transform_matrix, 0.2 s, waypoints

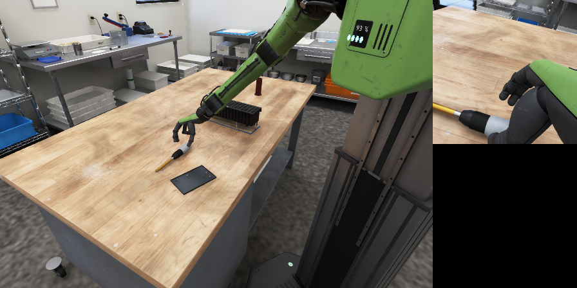R 290 -586 59, 35 19 -92, 54 -84 3, 52, tips 15 14 124, 24 80 126, 6 80 126, -10 40 66. Base. Camera 519 273 606, -35 -77 -54, -91 41 0
matrix: 0.768 0.537 0.350 0.290 0.502 -0.843 0.193 -0.586 0.399 0.028 -0.917 0.059; gripper: 0.052; thumb: 0.015 0.014 0.124; index: 0.024 0.080 0.126; middle: 0.006 0.080 0.126; ring: -0.010 0.040 0.066
base: 0.000 0.000 0.000

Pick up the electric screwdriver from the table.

matrix: 0.766 0.529 0.366 0.291 0.498 -0.848 0.183 -0.587 0.407 0.042 -0.912 0.041; thumb: 0.015 0.013 0.124; ring: -0.010 0.040 0.067
